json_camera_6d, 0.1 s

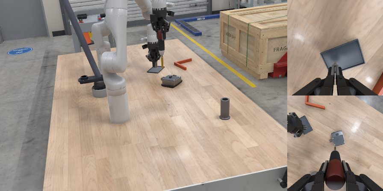R 93 -324 1802, 8 91 41, 63 27 -73, 33. L 70 -201 2118, 7 92 39, 73 -32 61, 2. Camera 753, -9 -91 -41
{"right": {"position": [0.093, -0.324, 1.802], "rotation": [0.770, -0.323, 0.550, 0.632, 0.271, -0.726], "gripper": 0.033}, "left": {"position": [0.070, -0.201, 2.118], "rotation": [-0.681, -0.239, 0.693, 0.729, -0.316, 0.607], "gripper": 0.002}}

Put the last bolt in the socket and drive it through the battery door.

{"right": {"position": [0.093, -0.325, 1.802], "rotation": [0.770, -0.323, 0.550, 0.632, 0.272, -0.725], "gripper": 0.024}, "left": {"position": [0.077, -0.210, 2.104], "rotation": [-0.482, -0.278, 0.831, 0.876, -0.185, 0.446], "gripper": 0.000}}
